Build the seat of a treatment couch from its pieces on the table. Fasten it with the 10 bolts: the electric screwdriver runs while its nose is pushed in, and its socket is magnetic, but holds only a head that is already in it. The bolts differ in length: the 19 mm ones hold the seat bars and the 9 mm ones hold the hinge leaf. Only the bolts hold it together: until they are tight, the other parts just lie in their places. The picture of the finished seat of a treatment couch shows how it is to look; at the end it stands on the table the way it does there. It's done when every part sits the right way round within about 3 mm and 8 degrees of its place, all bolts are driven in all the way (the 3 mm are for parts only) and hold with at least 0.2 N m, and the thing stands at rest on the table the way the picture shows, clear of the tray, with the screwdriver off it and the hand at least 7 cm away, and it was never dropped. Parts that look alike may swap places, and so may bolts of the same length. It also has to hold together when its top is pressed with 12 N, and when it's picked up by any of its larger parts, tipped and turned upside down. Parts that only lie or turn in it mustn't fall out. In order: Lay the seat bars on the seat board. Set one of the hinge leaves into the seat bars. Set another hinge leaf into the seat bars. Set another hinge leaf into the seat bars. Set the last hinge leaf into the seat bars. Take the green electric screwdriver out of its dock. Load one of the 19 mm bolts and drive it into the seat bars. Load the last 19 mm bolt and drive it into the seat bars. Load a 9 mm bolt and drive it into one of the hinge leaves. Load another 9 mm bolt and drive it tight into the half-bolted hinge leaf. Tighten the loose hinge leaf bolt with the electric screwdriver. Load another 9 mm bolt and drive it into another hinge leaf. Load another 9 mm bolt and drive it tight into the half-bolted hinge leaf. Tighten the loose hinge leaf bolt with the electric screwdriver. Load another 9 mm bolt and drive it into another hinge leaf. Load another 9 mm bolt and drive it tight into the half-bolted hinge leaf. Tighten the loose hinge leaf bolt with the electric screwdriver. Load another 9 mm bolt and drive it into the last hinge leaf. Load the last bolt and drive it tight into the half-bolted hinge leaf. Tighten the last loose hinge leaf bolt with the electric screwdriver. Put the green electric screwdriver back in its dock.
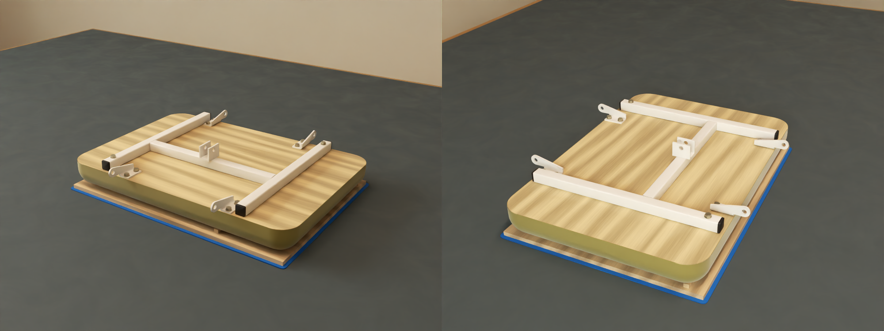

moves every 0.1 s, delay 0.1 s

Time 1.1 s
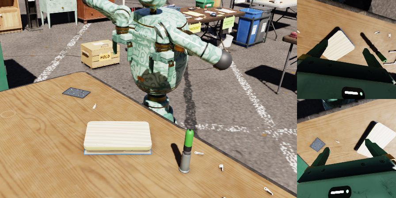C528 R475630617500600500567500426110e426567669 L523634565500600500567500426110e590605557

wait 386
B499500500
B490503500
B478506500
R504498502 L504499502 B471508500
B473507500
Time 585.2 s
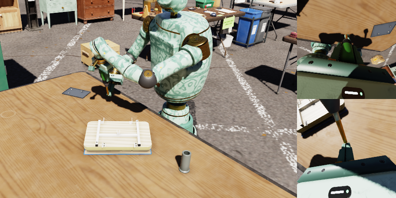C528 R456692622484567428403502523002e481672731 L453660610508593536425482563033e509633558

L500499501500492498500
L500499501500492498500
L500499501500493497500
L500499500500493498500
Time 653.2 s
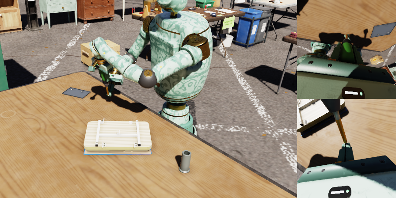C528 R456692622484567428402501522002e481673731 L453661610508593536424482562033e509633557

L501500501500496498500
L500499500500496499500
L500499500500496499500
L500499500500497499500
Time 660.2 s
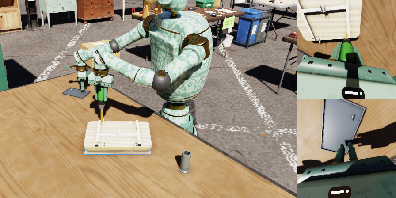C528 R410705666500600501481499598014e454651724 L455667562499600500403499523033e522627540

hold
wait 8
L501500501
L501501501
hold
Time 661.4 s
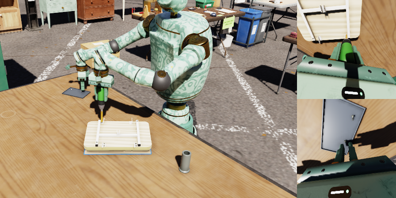C528 R410705666500600501481499598014e454651724 L455667562499600500403499523033e522627540

L501499500
hold
hold
hold
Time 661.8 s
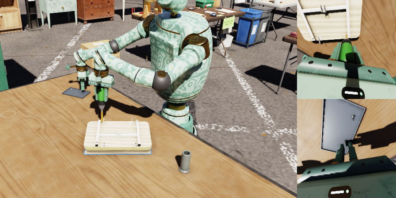C528 R410705666500600501481499598014e454651724 L455668562500600500403500523033e522627539

hold
hold
hold
L501498501
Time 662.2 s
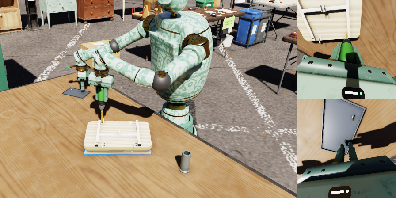C528 R410705666500600501481499598014e454651724 L455667562499600500403499523033e522627539

L501499501
L501500501
hold
L501500500
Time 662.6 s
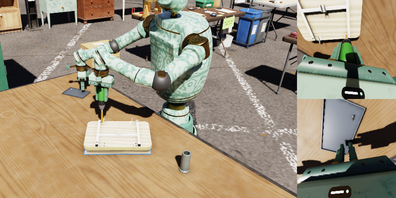C528 R410705666500600501481499598014e454651724 L455668562499600500403499523033e522627539

hold
hold
L500499501
L500500501
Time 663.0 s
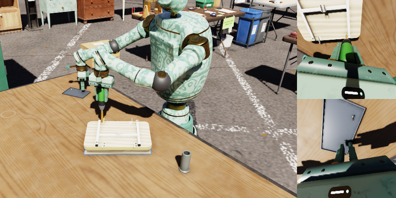C528 R410705666500600501481499598014e454651724 L455668562499600500403499523033e523627539

hold
L501499500
L501499500
hold
hold
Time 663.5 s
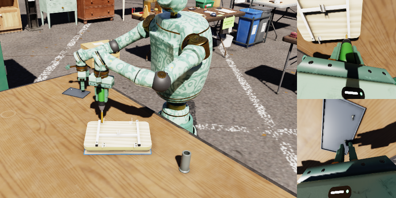C528 R410705666500600501481499598014e454651724 L455669562499600500403499523033e523628540

L501500500
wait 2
L500501500
hold
L501499500
hold
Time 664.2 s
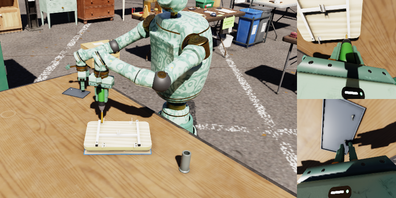C528 R410705666500600501481499598014e454651724 L455669562499600500403499523033e523628540

hold
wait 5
L500500501
L500501501
L501502500
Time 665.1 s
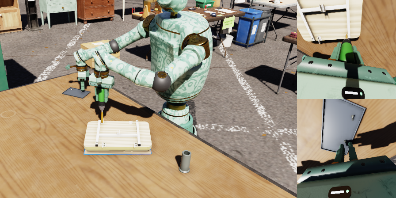C528 R410705666500600501481499598014e454651724 L455669562499600500403499523033e523628540

L501503500
L501504500
hold
L500503500
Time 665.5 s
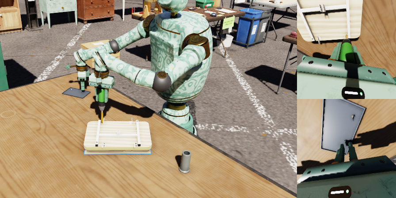C528 R410705666500600501481499598014e454651724 L455669562499600500403499523033e523628540

L501503500
hold
hold
L500503501
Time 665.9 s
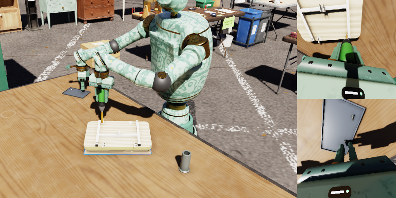C528 R410705666500600501481499598014e454651724 L455669562499600500403499523033e523628540

hold
hold
L500503500
hold
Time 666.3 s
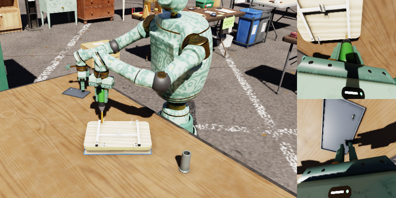C528 R410705666500600501481499598014e454651724 L455669563500600499403500523033e522628540

L501503499
hold
hold
L501503500
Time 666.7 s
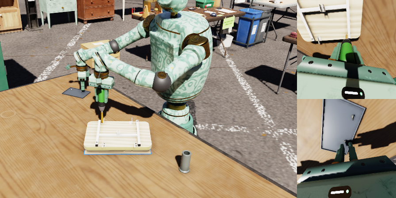C528 R410705666500600501481499598014e454651724 L455670562499600500403499523033e523628540

L501503501
hold
L500503501
hold
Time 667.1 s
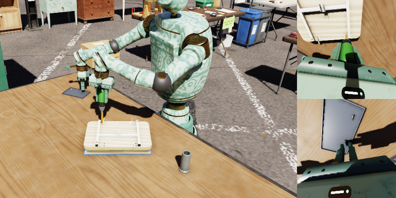C528 R410705666500600501481499598014e454651724 L455670562499600500403499523033e523629540

L500503500
hold
hold
L501503500
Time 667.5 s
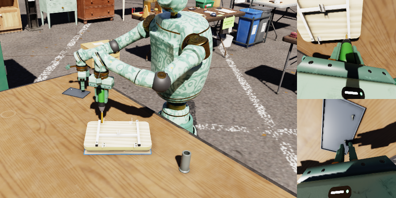C528 R410705666500600501481499598014e454651724 L455670562500600500403500523033e523629540

hold
hold
hold
hold
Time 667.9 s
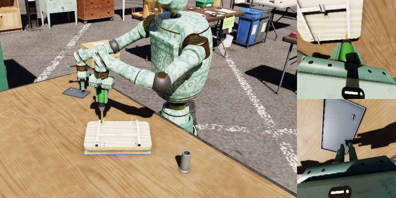C528 R410705666500600501481499598014e454651724 L455670562499600500403499523033e523629540

L500503500
hold
hold
L501503500
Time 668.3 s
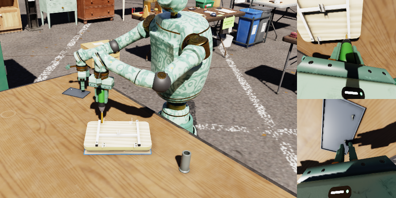C528 R410705666500600501481499598014e454651724 L455670562500600500403500523033e523629540

hold
hold
L500503500
hold
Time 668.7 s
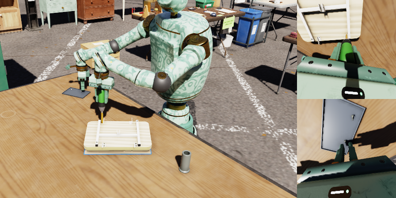C528 R410705666500600501481499598014e454651724 L455670562499600500403499523033e523629540

hold
hold
hold
hold
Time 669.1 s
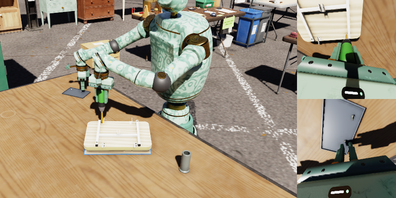C528 R410705666500600501481499598014e454651724 L455670562500600500403500523033e523629540

hold
hold
L501499500
L501494500
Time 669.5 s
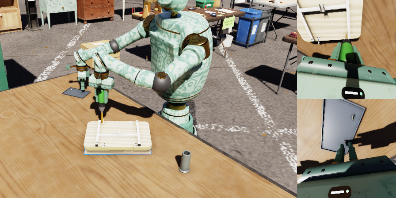C528 R410705666500600501481499598014e454651724 L455670562500600500403500523033e523629540

L501490500
L501486501
L501487507
L500493514
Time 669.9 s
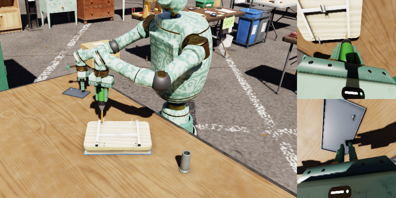C528 R410705666500600501481499598014e454651724 L455667562499600500403499523033e522626539

L500497515
L500497512
L501497507
hold
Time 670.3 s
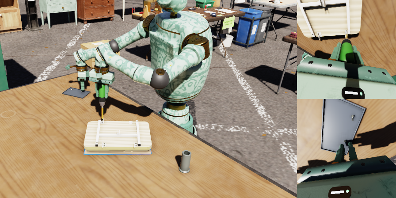C528 R410705666500600501481499598014e454651724 L455665568499600500403500523033e521625540

hold
hold
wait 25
L500499498
L500500496
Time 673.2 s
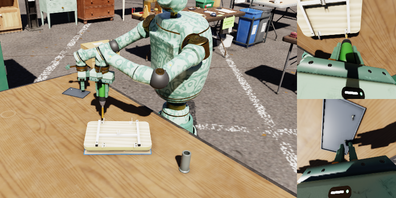C528 R410705666500600501481499598014e454651724 L455665568499600500403499523033e520625540

L500501495
L500501496
L500502498
L501503499
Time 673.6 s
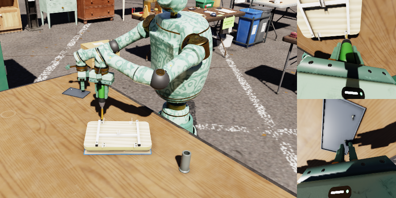C528 R410705666500600501481499598014e454651724 L455666566499600500403499523033e521626540

L501503500
hold
hold
L501500501
hold
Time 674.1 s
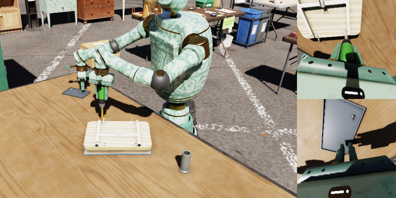C528 R410705666500600501481499598014e454651724 L455668566499600500403499523033e521627540

L500500500
L500499500
L501500500
L501500500
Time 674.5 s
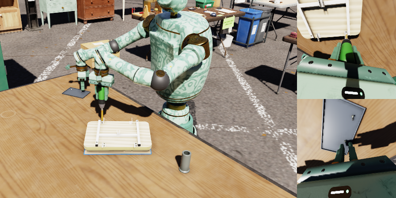C528 R410705666500600501481499598014e454651724 L455668566499600500403499523033e521627540

L501501500
hold
L501503500
hold
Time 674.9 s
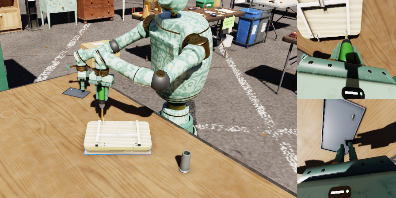C528 R410705666500600501481499598014e454651724 L455668566499600500403499523033e521627540

L501503500
L500503500
L500504501
L500504500
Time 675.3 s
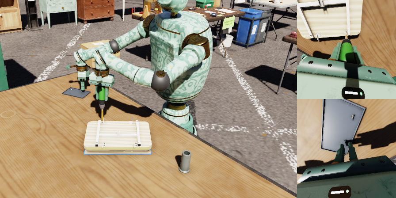C528 R410705666500600501481499598014e454651724 L455669566499600500403499523033e521627540

L500504500
hold
L501503499
hold
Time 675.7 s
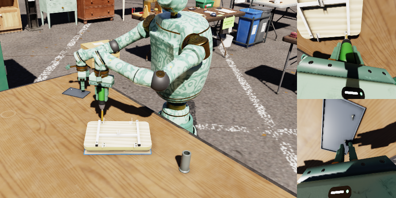C528 R410705666500600501481499598014e454651724 L455669566500600500403500523033e521628541

hold
L501503500
hold
L501503501
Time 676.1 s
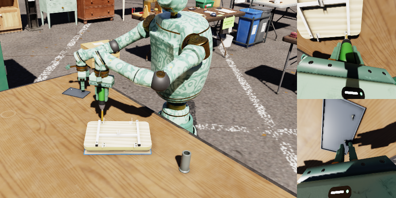C528 R410705666500600501481499598014e454651724 L455669566499600500403499523033e521628541

hold
L500503500
hold
hold
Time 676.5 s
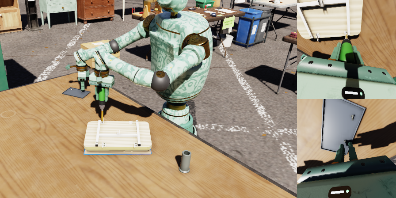C528 R410705666500600501481499598014e454651724 L455670566499600500403499523033e521628541

hold
hold
L501503500
hold
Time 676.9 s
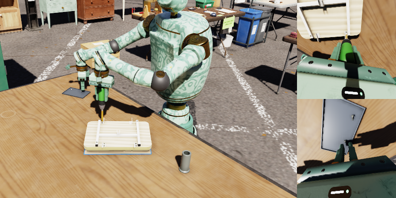C528 R410705666500600501481499598014e454651724 L455670566500600500403500523033e521628541

hold
hold
hold
hold
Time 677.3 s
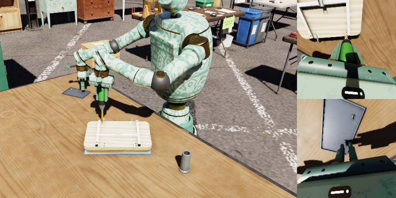C528 R410705666500600501481499598014e454651724 L455670566499600500403499523033e521628541

L501503500
hold
hold
hold
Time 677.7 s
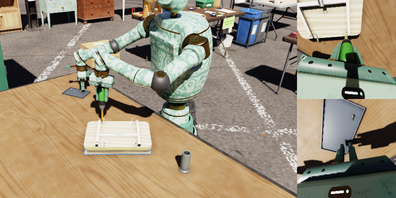C528 R410705666500600501481499598014e454651724 L455670566499600500403499523033e522628541

L500503500
hold
L501503500
hold
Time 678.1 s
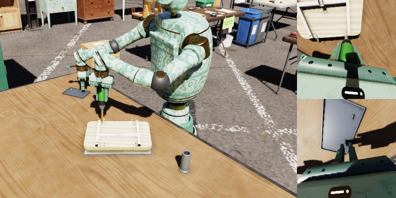C528 R410705666500600501481499598014e454651724 L455670566499600500403500523033e521628541

hold
hold
hold
hold
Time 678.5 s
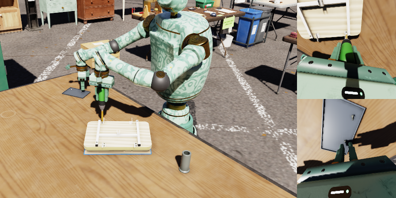C528 R410705666500600501481499598014e454651724 L455670566499600500403499523033e521628541

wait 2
L501500500
L501495500
L501492500
L501487500
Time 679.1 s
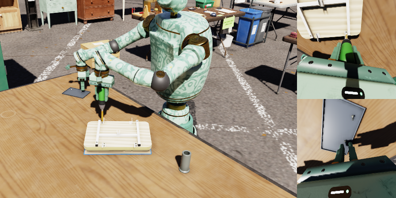C528 R410705666500600501481499598014e454651724 L455669566499600500403499523033e521628540

L501486503
L501491506
L501496506
hold
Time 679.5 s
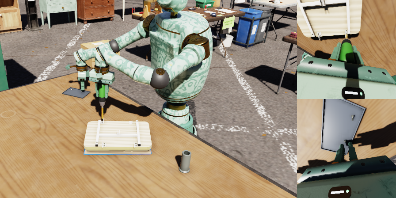C528 R410705666500600501481499598014e454651724 L455665568499600500403499523033e521625540

hold
hold
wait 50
R500500498
R500500496500501500500
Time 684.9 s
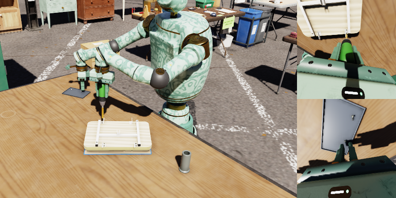C528 R410705666500600501481499598014e454651724 L455665568499600500403499523033e521625540

R499501495
R499501495500502500500
R499501494
R499502495499501501500
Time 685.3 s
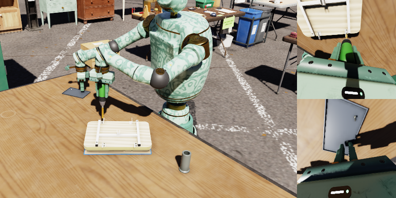C528 R410706664501600501483499598014e453652722 L455665568499600500403499523033e521625540

R499503497
R500503499
hold
R501501500
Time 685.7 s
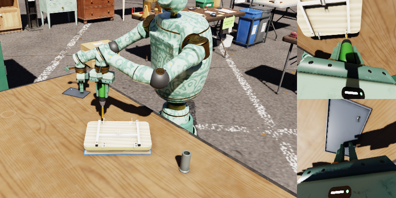C528 R409707663500600500484500599014e453652720 L455665568499600500403499523033e521625540

hold
hold
R501500500
R501501500
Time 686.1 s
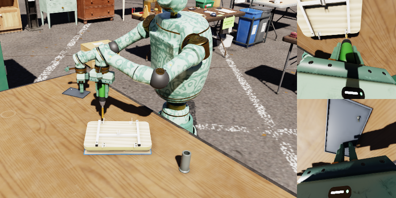C528 R409708663500600500484500599014e454652720 L455665568499600500403499523033e521625540

hold
R501499500
hold
hold
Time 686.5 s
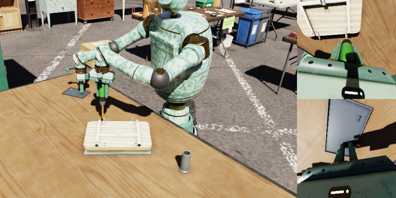C528 R409708662500600500484500599014e454653720 L455665568499600500403499523033e521625540

hold
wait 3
R500500501
hold
R498500500
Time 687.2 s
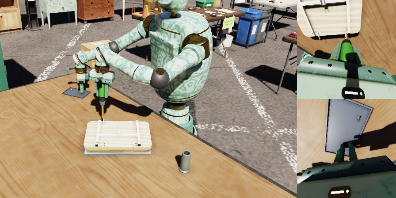C528 R409708663500600500484500599014e454652720 L455665568499600500403499523033e521625540

R496500499
R495500499
R494500499
R493500500500501500500
